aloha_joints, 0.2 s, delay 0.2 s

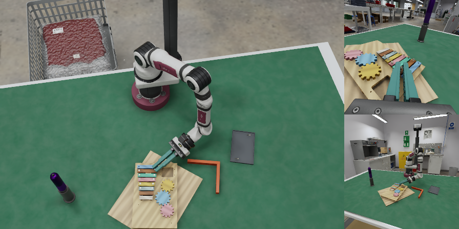R joints -34 61 116 -109 87 -31, 377 -26 58, 45 -84 -29, -88 -48 2, 6. Camera 978 -49 1504, -50 7 -87, 16 99 -1
[-0.590, 1.068, 2.016, -1.903, 1.522, -0.537, 0.08]

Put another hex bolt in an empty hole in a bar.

[-0.590, 1.093, 2.003, -1.907, 1.520, -0.524, 0.00]
